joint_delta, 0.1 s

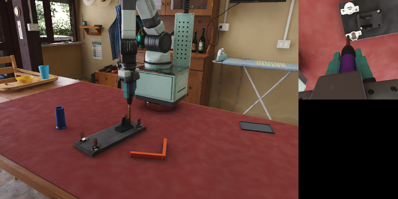R joints 11 29 16 139 -30 15 -48, 312 -10 917, 0 0 -100, 99 -16 0, 30. Camera 1125 572 1240, -82 -47 -33, -51 86 2

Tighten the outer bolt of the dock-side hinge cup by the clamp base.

R504500503500501499498471
